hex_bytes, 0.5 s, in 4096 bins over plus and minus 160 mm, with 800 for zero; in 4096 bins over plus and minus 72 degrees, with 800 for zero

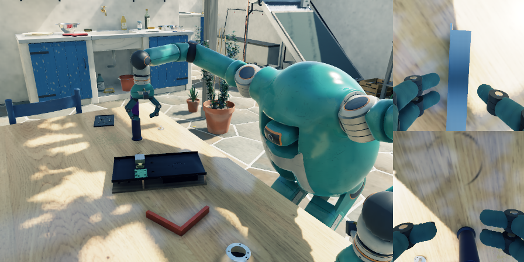R -205 456 1181, 0 100 0, -93 0 -37, 43, tips 0 -31 129, 12 29 131, -12 29 131. L 296 526 427, 2 98 20, 99 0 -13, 43, tips 0 31 146, 12 -30 147, -12 -29 146. Base. Camera 590, 1 39 92, 100 -1 0

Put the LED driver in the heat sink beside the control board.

800800800800800800A818008008008008008008008008007B680A93E800800800A7D800800800800800800800800800800800800
